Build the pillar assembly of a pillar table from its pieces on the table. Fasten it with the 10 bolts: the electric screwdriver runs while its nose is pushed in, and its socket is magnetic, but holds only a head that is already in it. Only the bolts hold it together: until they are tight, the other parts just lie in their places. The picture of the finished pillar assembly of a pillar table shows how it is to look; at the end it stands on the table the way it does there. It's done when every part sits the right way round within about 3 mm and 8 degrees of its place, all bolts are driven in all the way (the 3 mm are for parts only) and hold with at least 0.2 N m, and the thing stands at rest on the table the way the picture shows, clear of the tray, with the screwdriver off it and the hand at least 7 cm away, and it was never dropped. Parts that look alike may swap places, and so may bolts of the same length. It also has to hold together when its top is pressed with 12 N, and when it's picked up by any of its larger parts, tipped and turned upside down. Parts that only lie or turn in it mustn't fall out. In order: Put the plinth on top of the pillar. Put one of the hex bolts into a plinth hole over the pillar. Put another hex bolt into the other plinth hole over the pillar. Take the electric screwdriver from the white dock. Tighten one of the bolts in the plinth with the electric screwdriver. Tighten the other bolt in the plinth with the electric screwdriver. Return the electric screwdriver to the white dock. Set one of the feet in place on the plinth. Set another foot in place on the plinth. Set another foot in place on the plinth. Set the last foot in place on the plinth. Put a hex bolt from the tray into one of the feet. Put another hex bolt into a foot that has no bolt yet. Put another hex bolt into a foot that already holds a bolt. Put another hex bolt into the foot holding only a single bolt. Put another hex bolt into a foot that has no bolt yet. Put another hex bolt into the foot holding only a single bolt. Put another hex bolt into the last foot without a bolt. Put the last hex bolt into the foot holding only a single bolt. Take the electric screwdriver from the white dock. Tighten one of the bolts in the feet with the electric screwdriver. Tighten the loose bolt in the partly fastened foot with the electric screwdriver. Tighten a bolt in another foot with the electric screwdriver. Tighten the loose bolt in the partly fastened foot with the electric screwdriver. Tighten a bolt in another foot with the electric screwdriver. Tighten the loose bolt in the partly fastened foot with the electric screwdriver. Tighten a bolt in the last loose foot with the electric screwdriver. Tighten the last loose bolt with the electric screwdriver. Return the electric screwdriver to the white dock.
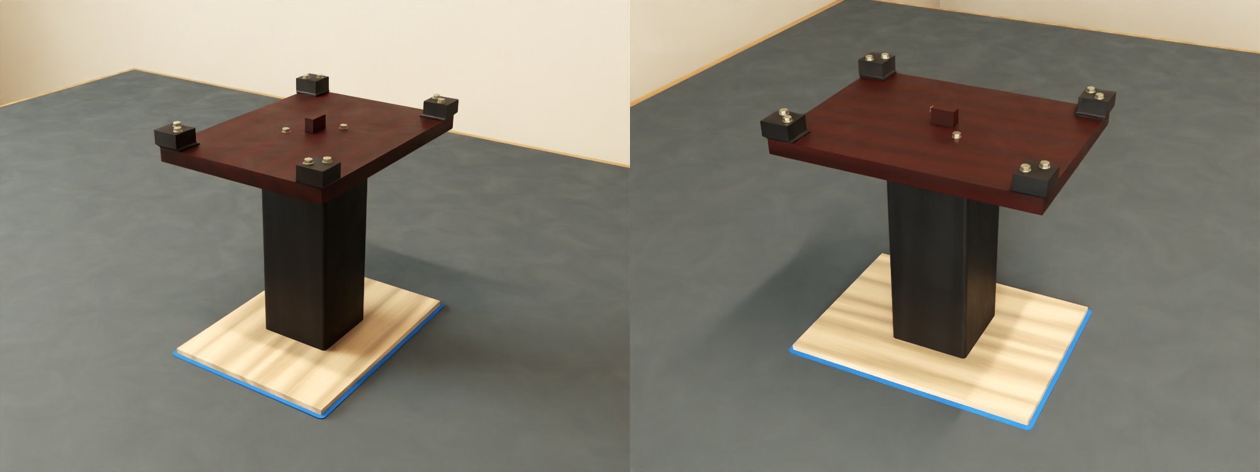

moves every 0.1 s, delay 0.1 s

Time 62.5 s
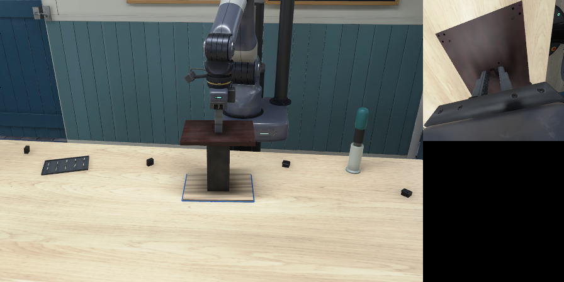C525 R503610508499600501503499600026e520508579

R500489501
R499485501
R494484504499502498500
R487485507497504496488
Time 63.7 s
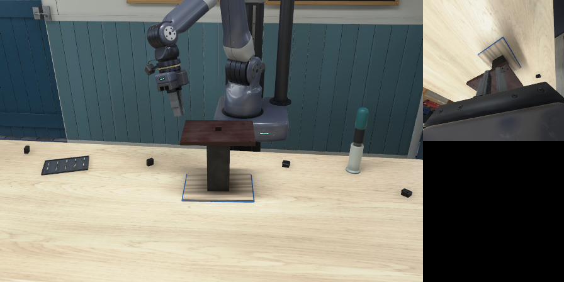C525 R472605522520595477539514591014e510506590

R455519516492514491500
R454521518492514491500
R455521519493513491500
R457521518493513492500
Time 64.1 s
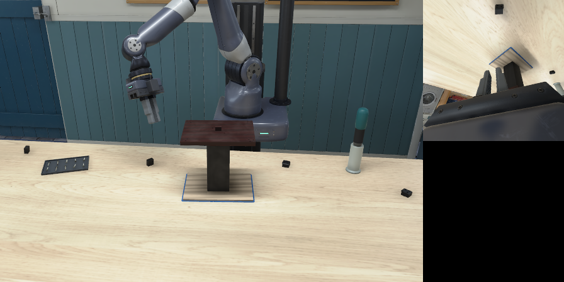C525 R452614530527588462559516579014e495511589

R456521519492514492500
R455521519492514491500
R455521520493514491500
R457522520493514491500
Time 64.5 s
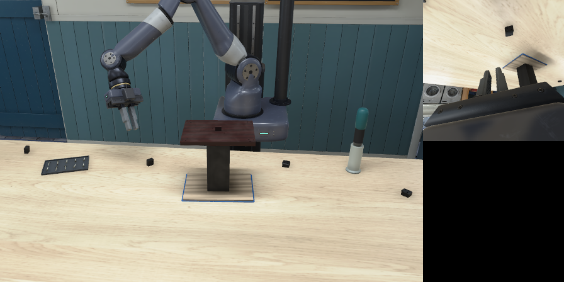C525 R433623538529579446576515563014e477520591

R458522519492514491500
R459521517492514491500
R457521518492514491500
R457520517492513491500
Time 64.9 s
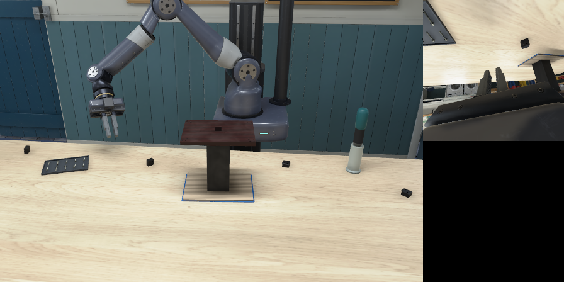C525 R414633547527568431589509544014e460533597

R461518516493512492500
R467515515494511493500
R477510510496508495500
R485506506497506497500
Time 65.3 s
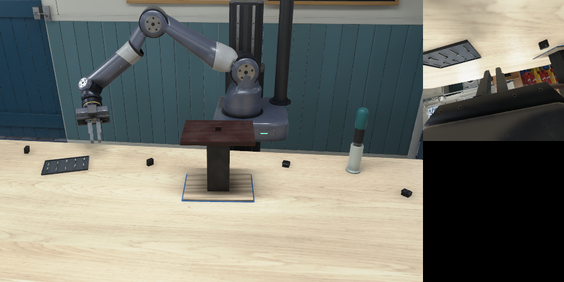C525 R398641553522557421596501528014e448549604

R493503502
hold
hold
R501499500
hold
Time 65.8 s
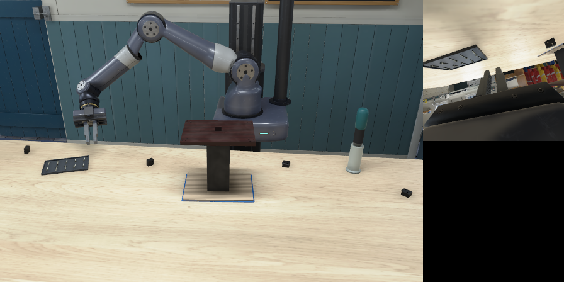C525 R394642554520555419597500524014e445553606

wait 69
R500500499
R497501496502499501500
R492503491504499501500
R484506486507498502500
R478509482509497503500
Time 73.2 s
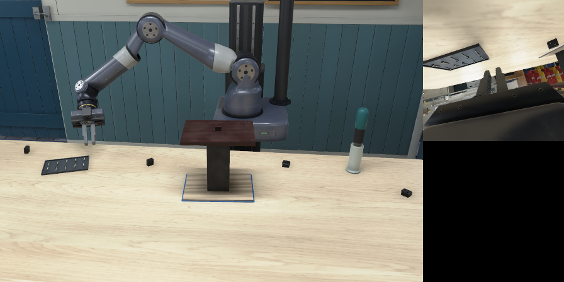C525 R392643552520558421597500525014e445554604

R474510478511496503500
R473511477511497503500
R476511478510497504500
R482510483508497503500
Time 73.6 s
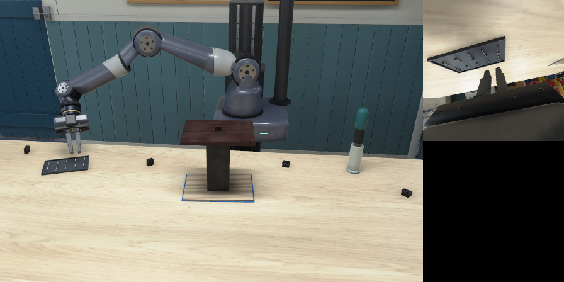C525 R381648543522570432595500530014e441566596

R488509489505499502500
R494508494503500501500
R498505498501500501500
R500503499
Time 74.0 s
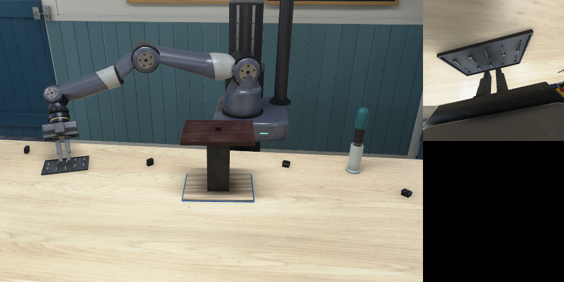C525 R375652538521577439595499532014e440577591

hold
hold
hold
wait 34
R500500500
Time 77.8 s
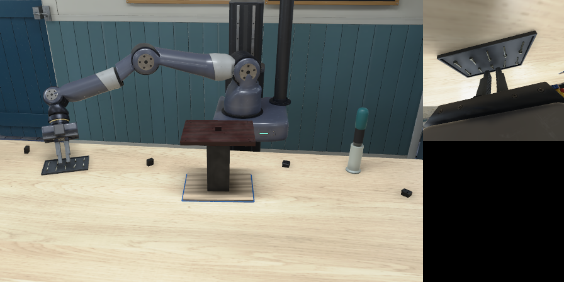C525 R375653538521577439595500533014e440578591

R501502500500499500500
R501504500500498500500
R500504500
R500504500
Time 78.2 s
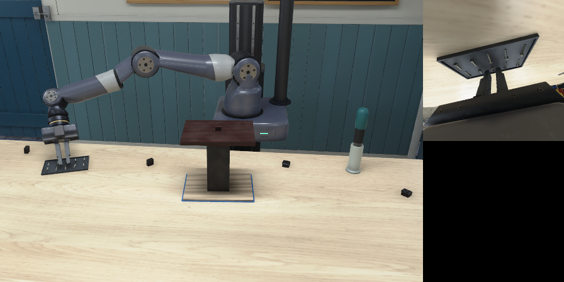C525 R375654538522577440594500534014e439580591

R500503500
R501502500
hold
hold
